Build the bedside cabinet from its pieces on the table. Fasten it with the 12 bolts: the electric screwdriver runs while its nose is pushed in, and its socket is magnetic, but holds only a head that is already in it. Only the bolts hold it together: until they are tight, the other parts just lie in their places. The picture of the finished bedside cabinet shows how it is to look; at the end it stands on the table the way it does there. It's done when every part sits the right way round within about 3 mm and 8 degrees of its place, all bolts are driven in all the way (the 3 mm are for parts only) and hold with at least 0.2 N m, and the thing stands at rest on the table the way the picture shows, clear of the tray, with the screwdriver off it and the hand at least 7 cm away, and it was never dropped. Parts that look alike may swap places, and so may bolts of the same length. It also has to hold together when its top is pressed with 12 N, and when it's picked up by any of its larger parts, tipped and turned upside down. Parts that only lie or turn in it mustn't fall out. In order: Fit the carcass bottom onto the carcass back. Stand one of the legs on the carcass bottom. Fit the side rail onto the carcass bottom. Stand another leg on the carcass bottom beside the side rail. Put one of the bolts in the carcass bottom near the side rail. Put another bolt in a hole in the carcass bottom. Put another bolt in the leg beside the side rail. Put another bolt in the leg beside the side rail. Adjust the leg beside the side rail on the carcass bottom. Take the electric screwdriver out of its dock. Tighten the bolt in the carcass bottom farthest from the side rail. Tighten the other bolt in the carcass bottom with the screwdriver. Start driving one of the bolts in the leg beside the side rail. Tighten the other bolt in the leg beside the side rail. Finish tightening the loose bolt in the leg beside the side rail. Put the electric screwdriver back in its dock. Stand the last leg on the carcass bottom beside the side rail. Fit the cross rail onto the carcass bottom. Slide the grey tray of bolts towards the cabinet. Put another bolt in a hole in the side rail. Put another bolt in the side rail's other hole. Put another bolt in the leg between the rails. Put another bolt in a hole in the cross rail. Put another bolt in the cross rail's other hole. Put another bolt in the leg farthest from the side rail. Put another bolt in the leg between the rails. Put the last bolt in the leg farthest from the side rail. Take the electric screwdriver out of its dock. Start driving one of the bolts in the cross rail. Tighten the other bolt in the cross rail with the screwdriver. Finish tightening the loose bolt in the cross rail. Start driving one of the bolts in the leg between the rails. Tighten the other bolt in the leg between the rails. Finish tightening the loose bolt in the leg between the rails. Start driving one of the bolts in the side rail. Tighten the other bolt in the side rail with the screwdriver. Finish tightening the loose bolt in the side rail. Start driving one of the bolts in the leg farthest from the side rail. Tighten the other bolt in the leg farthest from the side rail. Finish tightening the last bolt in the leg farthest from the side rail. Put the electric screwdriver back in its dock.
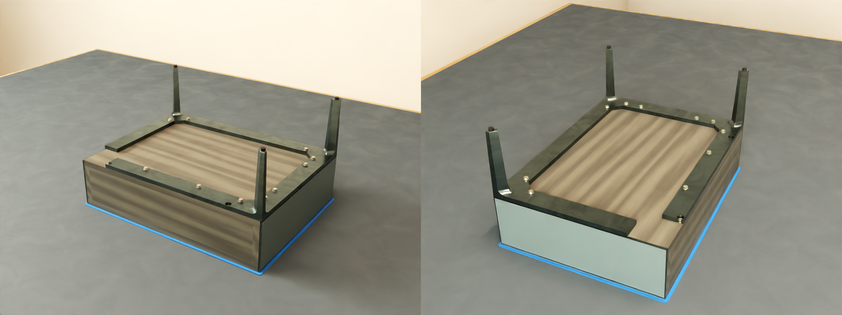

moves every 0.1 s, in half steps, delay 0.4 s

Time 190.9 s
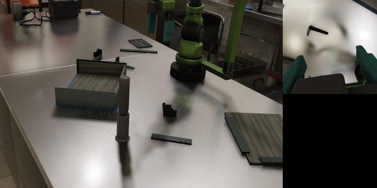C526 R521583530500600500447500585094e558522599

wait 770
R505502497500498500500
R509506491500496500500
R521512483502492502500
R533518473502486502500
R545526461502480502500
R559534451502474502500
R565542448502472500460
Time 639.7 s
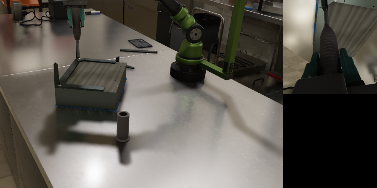C526 R439592582512590458596500529037e509545604

R502512500
R500516500
R498516500
R498514500
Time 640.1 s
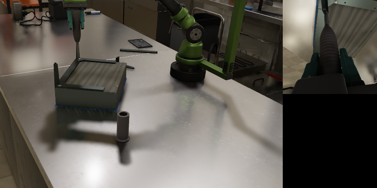C526 R439595582512590458596500529037e509545604

R500512500
R500514502
R500514500
hold
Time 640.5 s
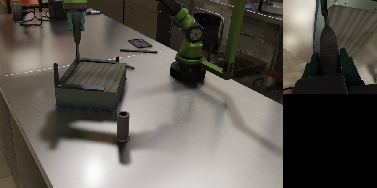C526 R439596582513590458596500529037e509545604

R498516500
hold
hold
hold
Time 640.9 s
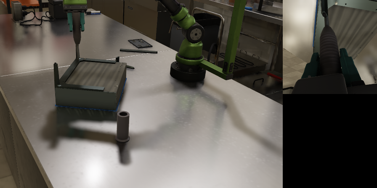C526 R439597582512590458596500529037e510545603

hold
hold
hold
hold
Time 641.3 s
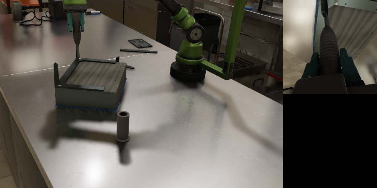C526 R439597582513590458596500529037e509545603

R500514500
R500516500
hold
hold
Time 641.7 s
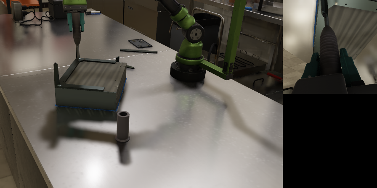C526 R439597582513590458596500529037e509545603

hold
hold
R500516500
hold
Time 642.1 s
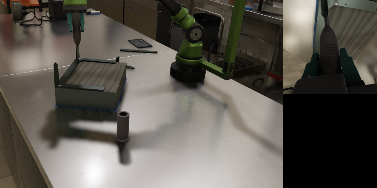C526 R439597582512590458596500529037e510545603

hold
hold
R500516502
hold
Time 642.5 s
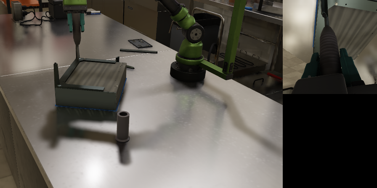C526 R439597582512590458596500529037e510545603

hold
R500516500
hold
hold
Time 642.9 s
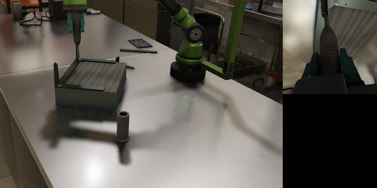C526 R439597582512590458596500529037e510545603

R500516500
hold
hold
hold
